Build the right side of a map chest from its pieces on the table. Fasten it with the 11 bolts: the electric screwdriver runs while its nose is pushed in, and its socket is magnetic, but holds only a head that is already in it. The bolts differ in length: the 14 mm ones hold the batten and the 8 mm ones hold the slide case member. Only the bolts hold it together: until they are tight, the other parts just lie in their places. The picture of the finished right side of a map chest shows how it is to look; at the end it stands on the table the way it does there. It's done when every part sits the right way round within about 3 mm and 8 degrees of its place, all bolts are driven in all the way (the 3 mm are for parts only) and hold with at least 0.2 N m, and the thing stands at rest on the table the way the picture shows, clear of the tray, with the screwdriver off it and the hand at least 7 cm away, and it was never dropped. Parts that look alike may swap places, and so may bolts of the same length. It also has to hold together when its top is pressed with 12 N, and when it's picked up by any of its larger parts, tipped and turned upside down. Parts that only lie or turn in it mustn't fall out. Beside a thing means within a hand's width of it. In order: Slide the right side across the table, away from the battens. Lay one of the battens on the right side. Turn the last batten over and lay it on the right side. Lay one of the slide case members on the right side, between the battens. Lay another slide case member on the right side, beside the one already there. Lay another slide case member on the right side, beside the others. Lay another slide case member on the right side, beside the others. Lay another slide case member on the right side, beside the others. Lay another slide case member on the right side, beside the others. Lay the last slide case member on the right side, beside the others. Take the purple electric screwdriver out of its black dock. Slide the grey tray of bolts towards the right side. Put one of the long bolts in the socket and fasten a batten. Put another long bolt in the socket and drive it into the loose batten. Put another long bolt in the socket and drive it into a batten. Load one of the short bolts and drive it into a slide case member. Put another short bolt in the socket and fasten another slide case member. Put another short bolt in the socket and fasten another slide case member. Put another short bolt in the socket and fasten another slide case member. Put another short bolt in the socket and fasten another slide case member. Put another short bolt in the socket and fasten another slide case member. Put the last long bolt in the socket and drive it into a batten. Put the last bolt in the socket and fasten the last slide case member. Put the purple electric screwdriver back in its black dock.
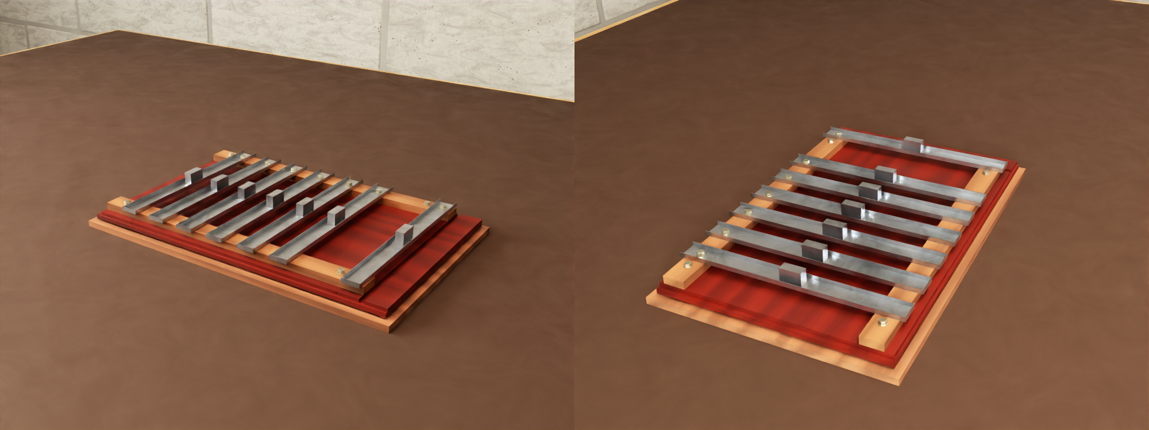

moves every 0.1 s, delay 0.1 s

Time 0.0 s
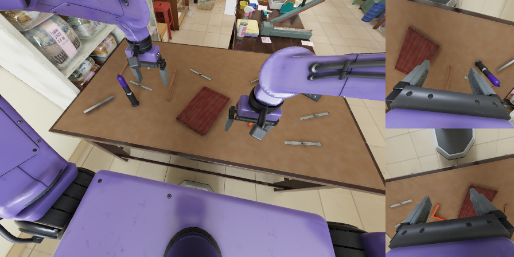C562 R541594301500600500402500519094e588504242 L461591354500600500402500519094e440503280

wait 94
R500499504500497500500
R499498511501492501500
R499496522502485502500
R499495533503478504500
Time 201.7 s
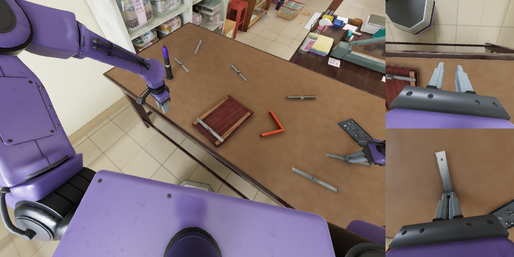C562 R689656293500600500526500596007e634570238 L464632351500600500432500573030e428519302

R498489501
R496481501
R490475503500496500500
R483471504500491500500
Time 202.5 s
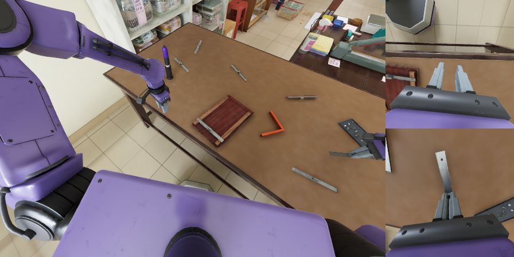C562 R680644296501600500506500600007e634569229 L464632352500600500432500573030e428520302

R458497511500457501500
R458498511500455501500
R457499511500455500500
R457500510500455500500
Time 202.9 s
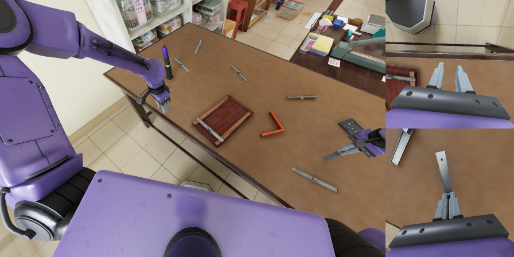C562 R667643299500600500459500591007e634571224 L464632351500600500432500573030e428520302

R456500510500455500500
R456500510499455501500
R456500512499455501500
R457500513500455500500
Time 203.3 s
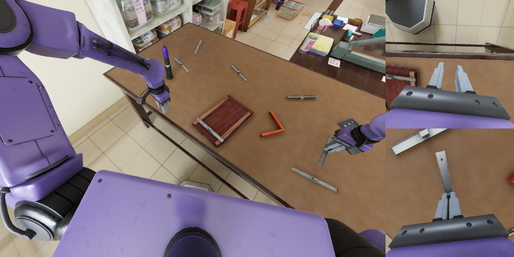C562 R653643303500600500420500560007e634571222 L464632352500600500432500573030e428520302

R457499513500455500500
R458499513500455500500
R458498513500455501500
R458499512500455501500
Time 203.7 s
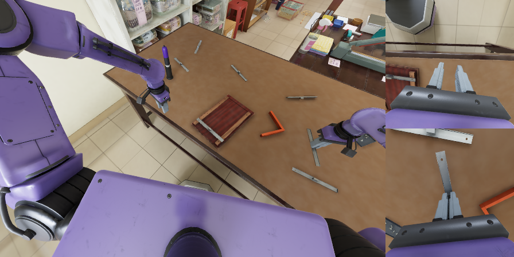C562 R639642307501600500401501513007e634570225 L464632352500600500432500573030e428519302

R457499511500455501500
R458501510500455500500
R458501510500455500500e500496516
R458501510500455500500
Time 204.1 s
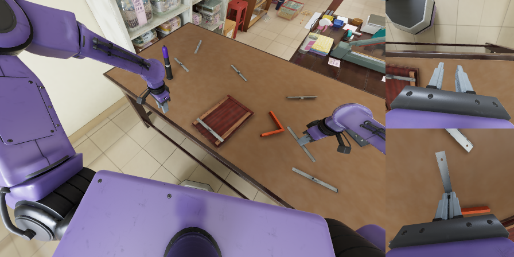C562 R626642311500600500407500463007e634568229 L464632351500600500432500573030e428519302

R458500511500455500500
R458499511500455501500
R458500511500455501500
R458501511500455501500
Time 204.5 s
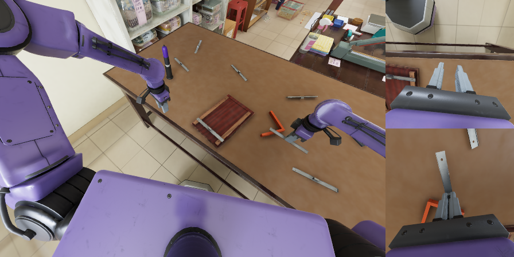C562 R612642314500600500437500423007e634565236 L464632351500600500432500573030e428519302

R457501511500455500500e495495526
R456500510501455500500
R456499510501455500500
R457498510500455501500
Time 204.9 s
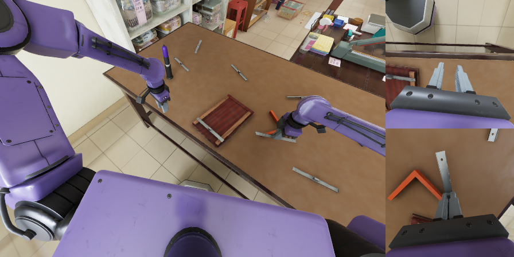C562 R598642318500600500482500402007e632563244 L464631351500600500432500573030e428519302

R457499510500455501500
R456500509500455501500e489497530
R456501509500455500500
R456500509500455500500
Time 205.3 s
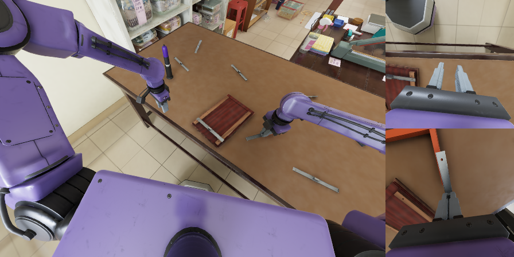C562 R584642321500600500533500405007e629561254 L464631351500600500432500573030e428519302

R457500510501455500500e485501531
R457499511500455501500
R458499511500455501500
R459500511500455501500
